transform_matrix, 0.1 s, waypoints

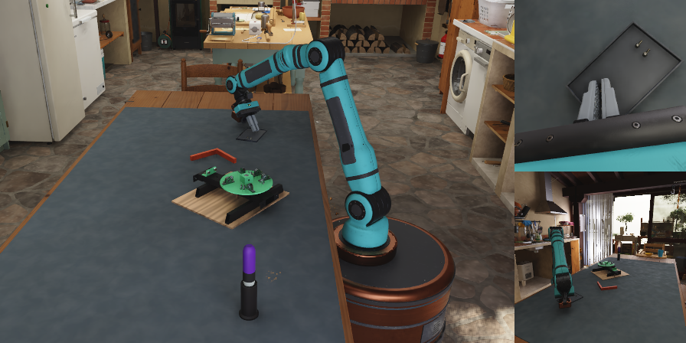R 530 -415 20, -41 47 -78, 74 67 1, 6. Base. Camera 379 1782 846, 6 -90 -43, -100 -7 1
matrix: -0.525 0.744 -0.414 0.530 0.577 0.669 0.469 -0.415 0.625 0.008 -0.780 0.020; gripper: 0.006
base: 0.000 0.000 0.000

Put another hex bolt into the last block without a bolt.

matrix: -0.524 0.739 -0.423 0.530 0.576 0.673 0.463 -0.414 0.627 -0.001 -0.779 0.019; gripper: 0.000
base: 0.000 -0.001 0.000
